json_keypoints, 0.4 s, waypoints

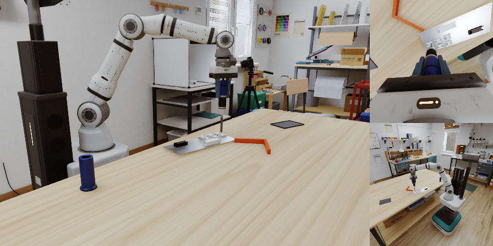R 399 -444 956, 0 0 -100, -87 49 0, 33. Base. Camera -617 -1092 1147, 74 62 -25, 64 -76 0
{"arm": {"points": [399.0, -444.2, 1075.6, 422.2, -456.5, 955.6, 376.2, -430.9, 955.7]}, "base": [0.0, 0.0, 0.000]}

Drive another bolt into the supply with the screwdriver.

{"arm": {"points": [327.7, -446.6, 1084.8, 336.7, -451.1, 964.8, 319.3, -441.4, 964.8]}}
